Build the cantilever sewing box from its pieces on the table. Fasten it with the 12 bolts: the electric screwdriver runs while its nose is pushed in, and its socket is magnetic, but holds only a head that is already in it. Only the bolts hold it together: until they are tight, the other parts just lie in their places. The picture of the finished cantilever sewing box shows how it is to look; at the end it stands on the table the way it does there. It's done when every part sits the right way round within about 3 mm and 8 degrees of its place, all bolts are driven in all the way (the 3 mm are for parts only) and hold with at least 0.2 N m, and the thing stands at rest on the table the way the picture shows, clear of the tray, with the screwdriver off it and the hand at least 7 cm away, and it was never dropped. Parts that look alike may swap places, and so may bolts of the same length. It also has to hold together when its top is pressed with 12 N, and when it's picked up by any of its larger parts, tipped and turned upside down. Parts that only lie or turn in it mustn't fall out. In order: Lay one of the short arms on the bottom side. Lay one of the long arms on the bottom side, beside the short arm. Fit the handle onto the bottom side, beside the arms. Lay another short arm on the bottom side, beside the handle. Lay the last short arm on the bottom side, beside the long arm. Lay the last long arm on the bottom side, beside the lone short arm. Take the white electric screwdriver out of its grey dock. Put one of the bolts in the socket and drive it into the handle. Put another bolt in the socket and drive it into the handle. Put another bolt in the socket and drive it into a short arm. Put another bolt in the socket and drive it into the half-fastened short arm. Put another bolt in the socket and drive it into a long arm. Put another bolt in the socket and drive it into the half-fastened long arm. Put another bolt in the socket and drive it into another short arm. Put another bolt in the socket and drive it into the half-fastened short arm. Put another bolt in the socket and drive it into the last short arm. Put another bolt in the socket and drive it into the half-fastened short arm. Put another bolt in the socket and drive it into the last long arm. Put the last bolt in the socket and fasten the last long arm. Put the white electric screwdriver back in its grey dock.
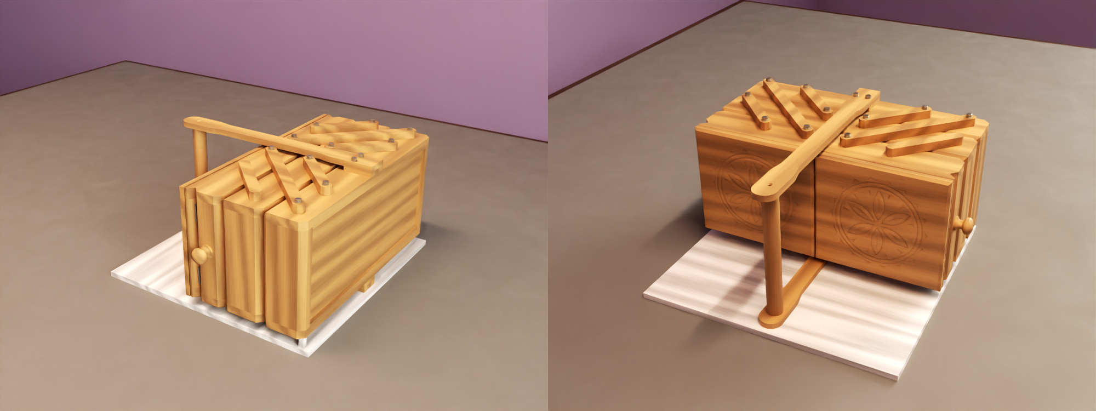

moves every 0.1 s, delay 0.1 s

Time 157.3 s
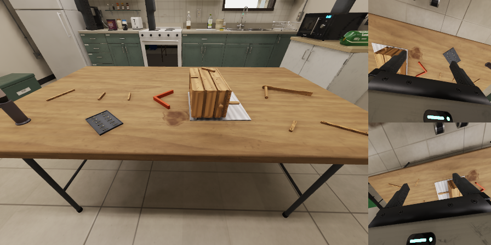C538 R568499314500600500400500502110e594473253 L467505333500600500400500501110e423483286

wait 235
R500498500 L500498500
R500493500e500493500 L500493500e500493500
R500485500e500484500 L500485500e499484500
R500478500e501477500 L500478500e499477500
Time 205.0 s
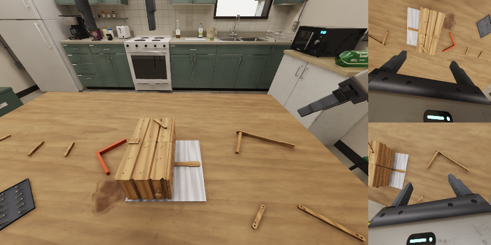C538 R579551323473586542593511536077e628532243 L467505333500600500400500501110e423483286

R484538479482518506485
R484539478481518505500
R484539478481519504486
R484539477482520503500
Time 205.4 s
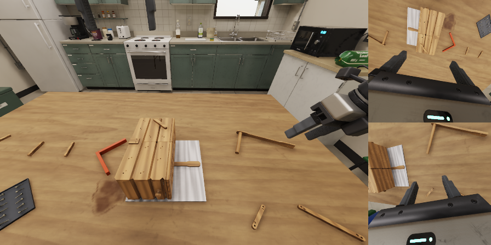C538 R573567314475594525597525506048e628534244 L467505333500600500400500501110e424483286

R484539477482520502489
R485539477482520501500
R485539478482520499496
R484538478483520498500
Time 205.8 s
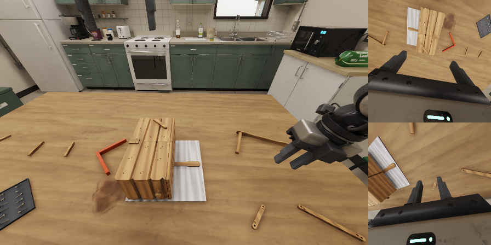C538 R566584304478597507593523470032e627538249 L467505333500600500400500501110e424483286

R484537478483520498500
R486535480484519497500
R488531483486517496500e494510515
R491524487489513497500
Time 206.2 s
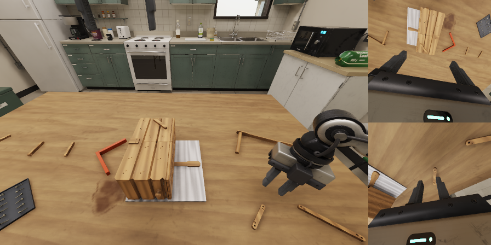C538 R560600295481598488581509442032e624544255 L467505333500600500400500501110e423483286

R493516491493509498500
R496510494496505499500
R498504497498503499500
hold
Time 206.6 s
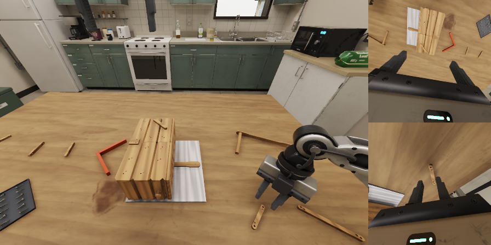C538 R557606292482597481573500432032e623546257 L467506333500600500400500501110e423483286

R500500500
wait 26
R500501500500500500503
R501501500
R502504500500500500496
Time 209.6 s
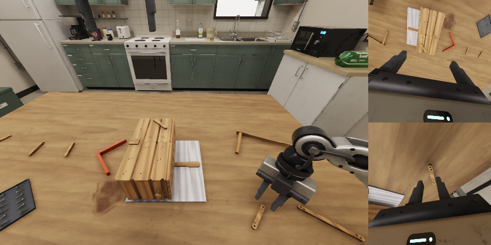C538 R557607291482597481573500431035e623546257 L467506333500600500400500501110e423483286

R503509500
R504514500500500500492
R504517499
R504518499
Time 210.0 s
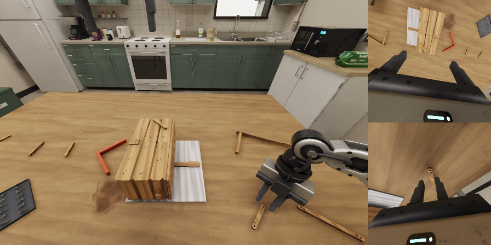C538 R558611292482597481573500431027e623547256 L467506333500600500400500501110e423483286

R503517500
R501514501
R500510500
R500506500
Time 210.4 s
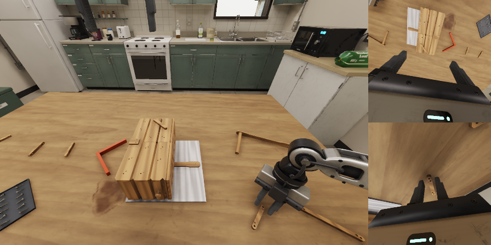C538 R559618291482597481573500432027e623549256 L467506333500600500400500501110e423483286

R500503500
R500502500
hold
hold
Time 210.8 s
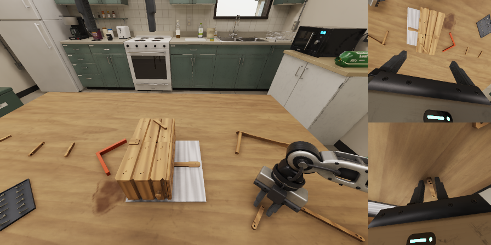C538 R559619291482597481573500432027e623549256 L467506333500600500400500501110e423483286

R500500499500500500473
hold
R500500500
hold
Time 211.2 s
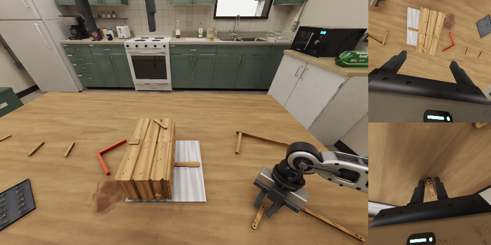C538 R559619291482597481573500432011e623549256 L467506333500600500400500501110e423483286

hold
hold
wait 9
R500499500 L500501500500500499500
R500498500 L501502499500500498491
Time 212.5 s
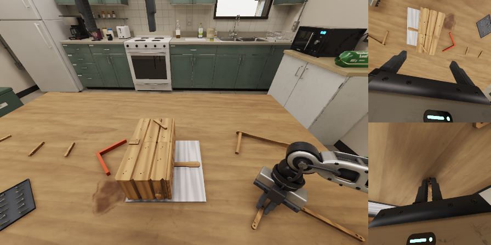C538 R559619291482597481573500432011e623549256 L467506333501600500400501501110e423483286

R500493501 L504507499500500494500e492503497
R499488501500499501500 L508513498500500489486
R495482503500498504500 L511521496500500483500
R489477506500496507500 L514528495499500477483
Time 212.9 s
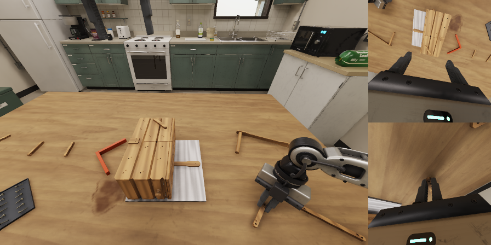C538 R558612292479596481574503433011e623548256 L471512332520598500402520501073e416486285

R482474511500493512500 L517533494499500472500
R475472516500490517500 L519534494499500469483
R471471519501489521500 L519534493499500468500e456543493
R468470521502488523500 L518534493499500467486
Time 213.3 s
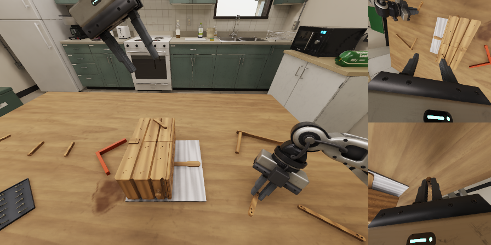C538 R549602298462590478580520443011e622548260 L478525329555583499417555501053e397502284

R467470522503488525500 L518534492499500467500
R467470522504489526500 L518534492499500467493
R467469522506490526500e490507517 L518533492500500467500e477549487
R466469522507491525500 L516532492500500467500
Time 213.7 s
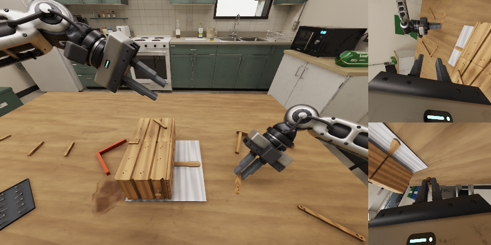C538 R535589307435572474575552458011e617551267 L486539326587549499451587500032e385523279

R466468523508492525500 L514530493499500469500
R467468524509492526500 L512527495499500472500
R468468523510494526500 L509522496500500478500e502553493
R468469522510495525500 L507517496500500483500e507555492
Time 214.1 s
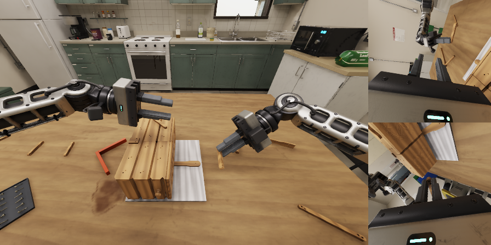C538 R520575317416547472554580474011e610556275 L491550324599511499489599500032e383545276

R468468522510497525500 L503511498500500489500e508545491
R469468523511498525500 L501507499500500495500
R471469522511499524500 L501503499500500498500
R473472520510500522500
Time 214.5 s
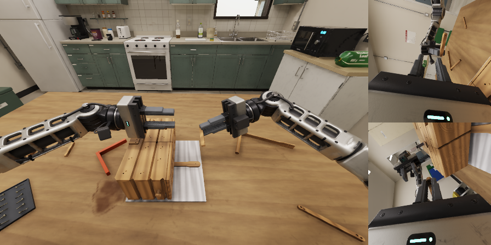C538 R507562326405518473522597490011e599564282 L492554323600500499500600500032e385558273

R478477517508501518500 L500500500
R484483513506501513500
R491490508504501508500
R496495503
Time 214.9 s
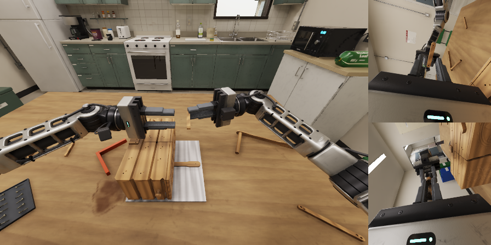C538 R500554332403501475501600499011e591568286 L492554323600500499500600500032e385558273

R499498501501500501500
hold
hold
hold
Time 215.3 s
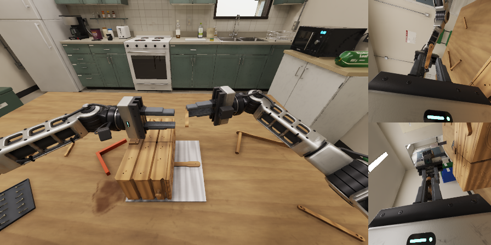C538 R500554332403500475500600500011e591568286 L492554323600500499500600500032e385558273

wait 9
Le501504499
L501500500
L504500500500500500497
L507500500e504506503
L511500500500500500496
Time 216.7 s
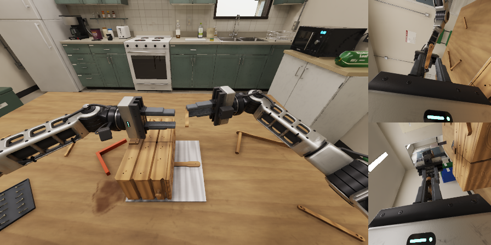C538 R500554332403500475500600500011e591569286 L493554323600500499500600500029e386559274

L514499500e510511506
L515499500
L513500500e510510505
L510500500
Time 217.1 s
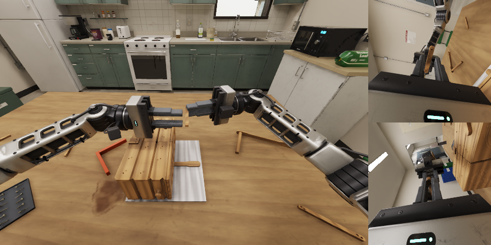C538 R500553332403500475500600500011e591568286 L499553323600500499500600500025e390563277

L505500500e505507501
L502500500500499500503
hold
L500500500500500500495
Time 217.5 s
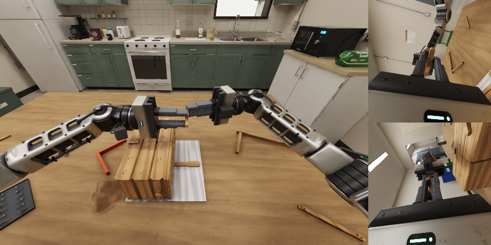C538 R500553332403500475500600500011e591568286 L501553323600500499500600500028e392565277

hold
L500500500500500500474
hold
hold
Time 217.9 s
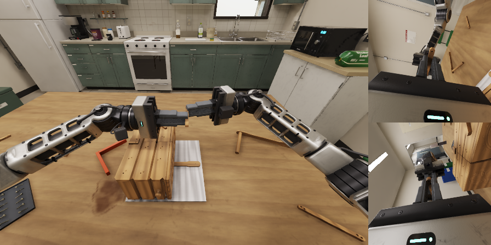C538 R500553332403500475500600500011e591568286 L501553323600500499500600500010e392565277

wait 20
R500500500500500500514
hold
hold
hold
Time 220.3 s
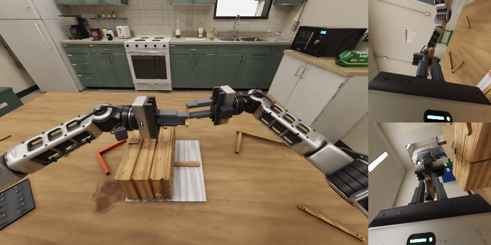C538 R500553332403500475500600500025e591568286 L501553323600500499500600500010e392565277

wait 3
R502500500
R504500501 Le502505499
R511500502 L498500500
R517501503 L495500500499500500500e500505496
R524504502502500498500 L490498500497500502500
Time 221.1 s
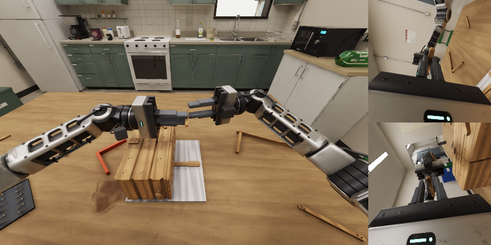C538 R503553333403500475500600500025e593568285 L500553323600500499500600500010e392566276

R529508499504500495500 L486498500494500504500
R533513493507500491500 L484498499488499508500
R535518486510499488505 L484498499481498513500
R538522481513498484500 L485499499476496517500
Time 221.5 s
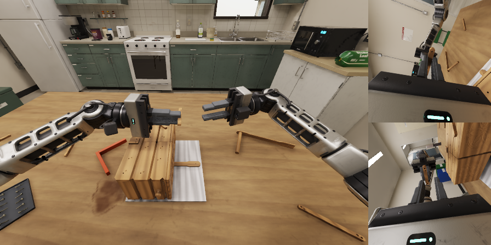C538 R518559330404514476512599510025e601565280 L493552323599511500489598482010e387559274

R539525478514497482503 L486501500472494520500
R540527476514496481500 L487503500470491521500
R541528476515495481500 L486505500470489521500
R542528475515495480500 L486507499471487521500
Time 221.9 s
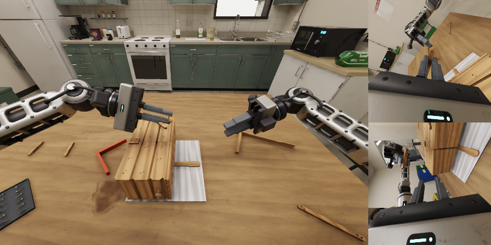C538 R533568322411541477534590529028e614558269 L488553323593536501469579447010e383544276

R542528475514494480500 L486507499472484522500
R543528475513493480500 L486508500473482522500
R543527476512493480503 L485509500474480522500
R543527476512492480500 L485510500476478521500
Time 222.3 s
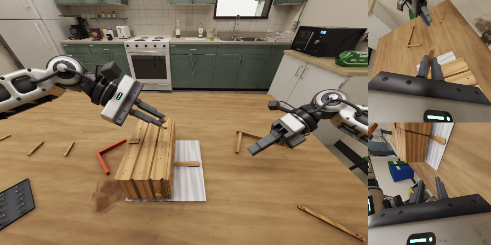C538 R551580312429568482553568550028e623550256 L482557322577564500468540414010e384534279

R544527476512491480500 L485510499478476521500e507477507
R544526476511491480500e511476468 L485511499480474521500
R544525477510491479500 L484511500483473522500e510480509
R544524478509490479500 L484512499485472522500
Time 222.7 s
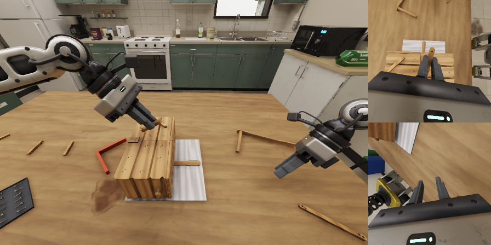C538 R570591302454588489562541567031e628540242 L475560322554584501496504400010e387524282

R544525478508490479500 L484514499486471521500
R543522478508491480500 L484513499489470521500
R540520479507491481500 L483515499492469521500
R533516483505492484500 L484517499494471519500
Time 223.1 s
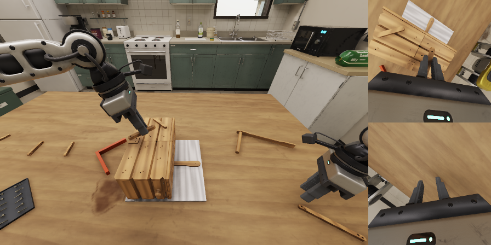C538 R588601292484599496560513579031e629528231 L468566322525597501539491408010e393518286

R525513488503494488500 L486520499496474517500
R515508492502497493500 L490521499498480513500
R507504496501499497500 L494521499499487509500e508498507
R503501498500499498500 L497518499499493505500
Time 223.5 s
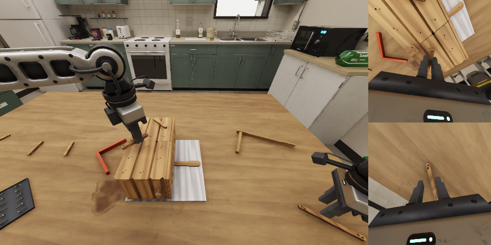C538 R598606288499600500555500584031e628523228 L463574321503600500569498427010e397517290

R501501500 L499514500
R499501500500500500500 L500509500
hold
L500501500
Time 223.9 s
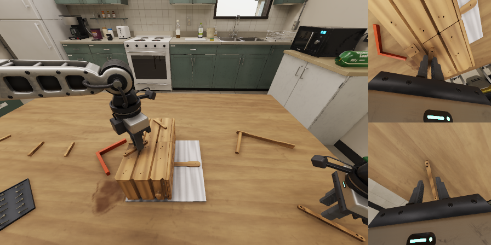C538 R598607288500600500554500584031e628524228 L463580321500600499572500430010e398518291

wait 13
L500501500
L501503499
L502504499
L503504499
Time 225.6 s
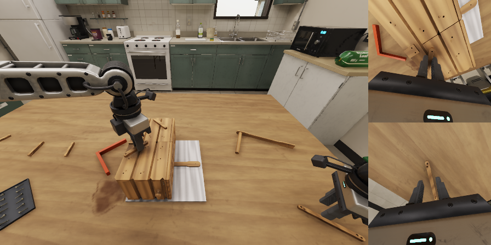C538 R598607288500600500554500584031e628524228 L463581321500600499571500430010e398519291

L502504499
L501505499
L500504500
L500504500
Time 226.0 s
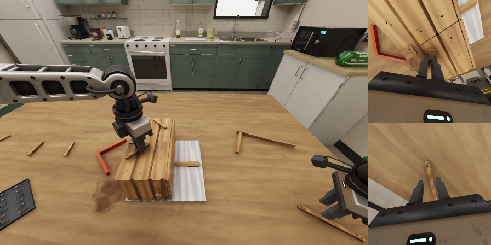C538 R598607288500600500554500584031e628524228 L464583321500600499571500430010e398520292

L500503500
L500502500
L500502500
hold
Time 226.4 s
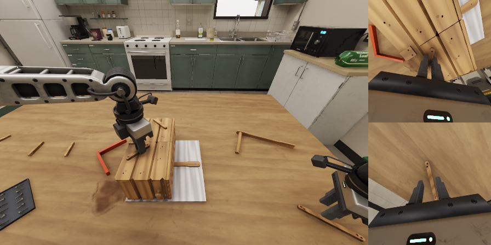C538 R598607288500600500554500584031e628524228 L464584321500600500571500430010e398520292

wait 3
L500501500500500500514
L500501500500500500509
L500501500
hold
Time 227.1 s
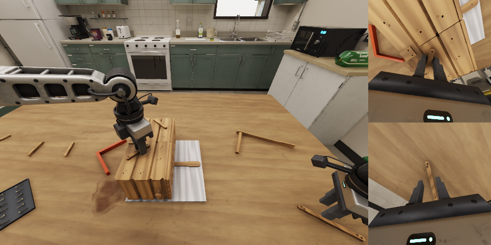C538 R598607288500600500554500584031e628524228 L464584321500600500571500430019e398520292

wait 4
L500498500
L500493500
L500488500500500500509
L500482500
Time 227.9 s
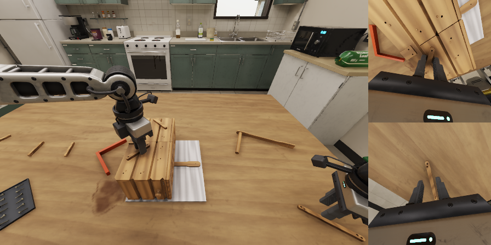C538 R598607288500600500554500584031e628524228 L464582321500600500571500430028e398519291

L501478500500500500505
L500480500
L500485500
hold
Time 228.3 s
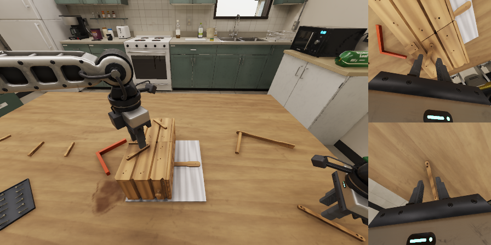C538 R598607288500600500554500584031e628524228 L464574321500600500571500430033e398516291

L500498500
L500500500
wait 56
R501500500
hold
R502501499
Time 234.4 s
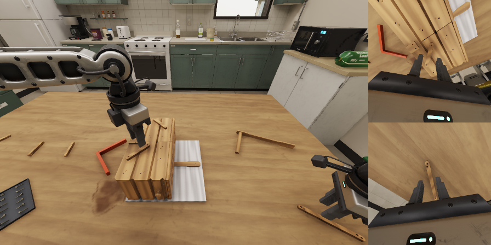C538 R598607288500600500554500584031e628524228 L464573321500600500571500430033e398516291

R505504496
R509508494500500500497
R512511492500500500507
R514513492
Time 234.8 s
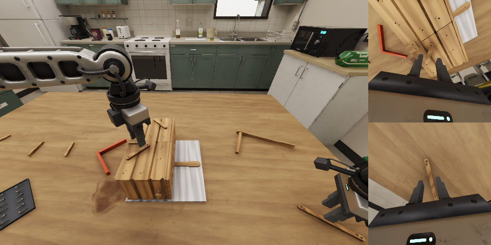C538 R601609286500600500554500584028e628521227 L464573321500600500571500430033e398516291

R512515493
R509515494
R506514496
R503512498500500500503
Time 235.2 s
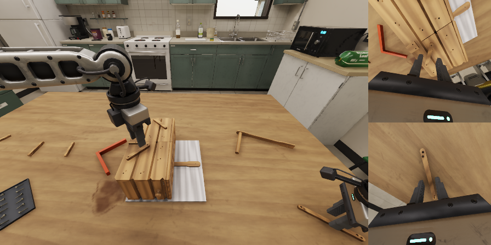C538 R605615283500600500554500584028e628521227 L464573321500600500571500430033e398516291

R501509500
R501506500500500500496
R500503500
R500502500
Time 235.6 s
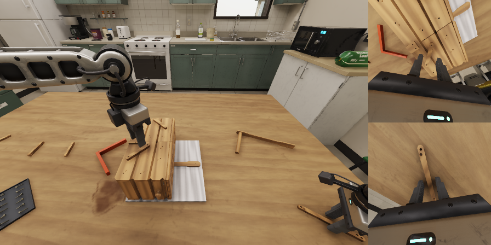C538 R606619283500600500554500584027e628522228 L464573321500600500571500430033e398516291

hold
hold
R500500500500500500473
hold
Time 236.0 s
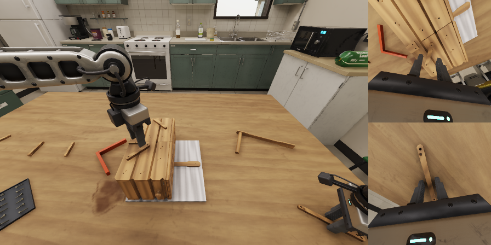C538 R606619283500600500554500584013e628523228 L464573321500600500571500430033e398516291

hold
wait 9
R500499500
R500498500 L501500500500501499500
R499496500 L502499500500503497500
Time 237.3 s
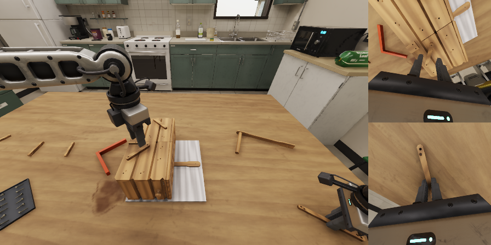C538 R606619283500600500554500584010e628522228 L464573321500600500571500430033e398516291

R498492500 L504498500501508495500
R496486501500498502500 L506498501502513491500
R490481504500494505500 L509497501502519487500
R482478508501490507500 L511495500503524484500
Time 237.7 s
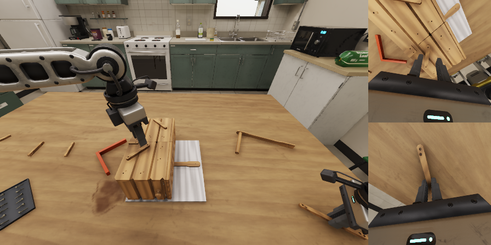C538 R604614283497600500551502586010e627520226 L466572321513599500557493418033e395519289

R473478512502485511500 L513494500506528482500e485511488
R465479515503481514500 L514494500508529480500
R459479517505478517500 L514493500510528480500
R456479518507476518500 L513492500512527480500
